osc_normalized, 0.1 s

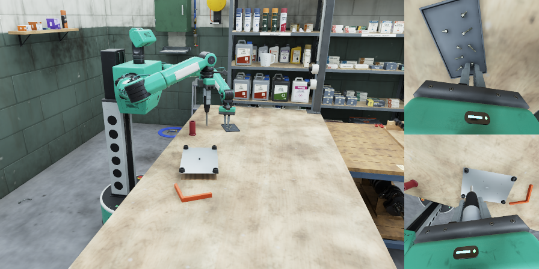R 557 -366 316, 0 0 -100, 50 -86 0, 31. L 593 193 15, 0 0 -100, -100 0 0, 10. Base. Camera 853 -1918 720, -19 92 -35, 98 20 0

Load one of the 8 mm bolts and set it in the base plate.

[0.000, 0.000, 0.000, 0.000, 0.000, 0.000, 0.62, 0.000, 0.000, 0.000, 0.000, 0.000, 0.000, 1.00, 0.000, 0.000, 0.000]
